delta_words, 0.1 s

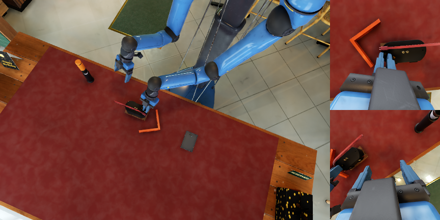R -180 976 525, -28 93 -24, -67 0 75, 84. L -38 1064 345, -21 93 -31, -81 1 59, 11. Base. Camera 1154, 7 95 31, 100 -7 0

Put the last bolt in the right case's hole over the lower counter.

L up 2 away 1 B500500500
